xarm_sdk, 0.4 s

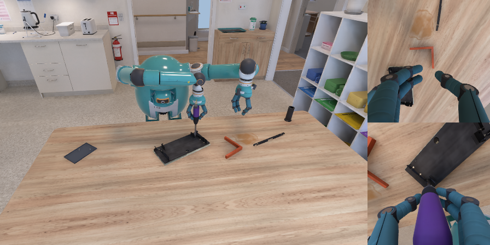R 395 175 922, -4 -1 -100, -26 -96 2, 24, tips 0 -20 144, 12 22 145, -12 20 146. L 522 379 1022, 0 0 -100, 91 41 0, 24, tips 0 21 145, 12 -20 147, -12 -20 147. Base. Camera 1442 -44 1586, -83 12 -55, 14 99 0
right.set_servo_cartesian([394.7, 175.0, 922.1, 178.9, 2.4, -15.3])
right.set_gripper_position(161)
right.move_thumb(0.0, -20.3, 143.9)
right.move_index(11.5, 21.7, 145.3)
right.move_middle(-11.5, 19.9, 145.6)
left.set_servo_cartesian([522.2, 379.0, 1021.6, 179.9, -0.1, 113.9])
left.set_gripper_position(160)
left.move_thumb(0.0, 20.9, 145.3)
left.move_index(11.5, -20.0, 146.5)
left.move_middle(-11.5, -19.8, 146.7)
base.move(0.0, 0.0, 0.0)

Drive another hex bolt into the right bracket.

right.set_servo_cartesian([388.2, 182.6, 920.1, 179.0, 1.7, -15.2])
right.set_gripper_position(62)
right.move_thumb(0.0, 6.0, 131.7)
right.move_index(11.5, -3.3, 134.4)
right.move_middle(-11.5, -0.9, 136.7)
left.set_servo_cartesian([522.0, 379.0, 1021.7, 179.9, -0.1, 113.9])
left.set_gripper_position(162)
left.move_thumb(0.0, 21.6, 145.4)
left.move_index(11.5, -20.1, 146.5)
left.move_middle(-11.5, -20.6, 146.8)
base.move(0.0, -0.1, 0.0)
